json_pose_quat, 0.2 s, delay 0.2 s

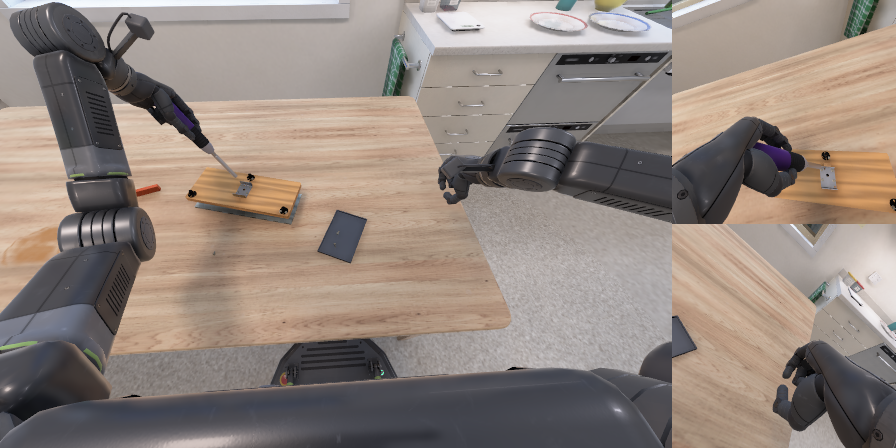R 441 -286 143, 0 0 -100, 100 0 0, 2, tips 18 34 107, 18 60 108, 7 43 74, -10 40 66, -21 39 60. L 603 311 221, -20 -35 -91, -95 -17 28, 23, tips 15 -27 124, 23 -66 125, 6 -65 125, -11 -44 56, -22 -42 51. Base. Head -3 53. Camera 107 -5 561, 53 -4 -84, -6 -100 0
{"right": {"position": [0.441, -0.286, 0.143], "rotation": [0.003, -0.706, -0.708, 0.000], "gripper": 0.002, "thumb": [0.018, 0.034, 0.107], "index": [0.018, 0.060, 0.108], "middle": [0.007, 0.043, 0.074], "ring": [-0.010, 0.040, 0.066], "little": [-0.021, 0.039, 0.060]}, "left": {"position": [0.603, 0.311, 0.221], "rotation": [0.205, 0.765, -0.610, 0.030], "gripper": 0.023, "thumb": [0.015, -0.027, 0.124], "index": [0.023, -0.066, 0.125], "middle": [0.006, -0.065, 0.125], "ring": [-0.011, -0.044, 0.056], "little": [-0.022, -0.042, 0.051]}, "base": [0.000, 0.000, 0.000], "head": [-0.059, 0.922]}

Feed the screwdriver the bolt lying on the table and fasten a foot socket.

{"right": {"gripper": 0.003, "thumb": [0.018, 0.034, 0.106], "index": [0.018, 0.061, 0.108], "middle": [0.007, 0.043, 0.073]}, "left": {"position": [0.587, 0.289, 0.227], "rotation": [0.155, 0.771, -0.617, 0.011], "gripper": 0.008, "thumb": [0.016, -0.049, 0.117], "index": [0.022, -0.054, 0.122], "middle": [0.006, -0.056, 0.121], "ring": [-0.010, -0.043, 0.056], "little": [-0.022, -0.041, 0.052]}}
